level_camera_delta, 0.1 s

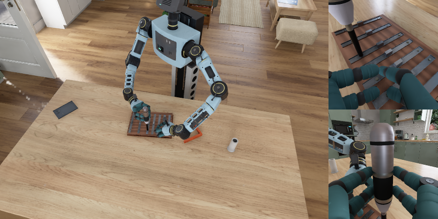R -117 997 771, 56 -1 -83, -83 1 -56, 26, tips 18 -21 130, 19 20 131, -19 21 131, -19 -21 131. L -39 1111 770, -62 57 54, 66 0 75, 0, tips 1 -1 132, 19 -13 105, -19 -13 106, -19 13 106. Base. Camera 1166, 0 77 64, 100 1 0

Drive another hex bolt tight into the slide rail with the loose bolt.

R500504500500500500485t500521491i501469484m501468484r501533483 L500500500t500500500i500500500m500500500r500500500
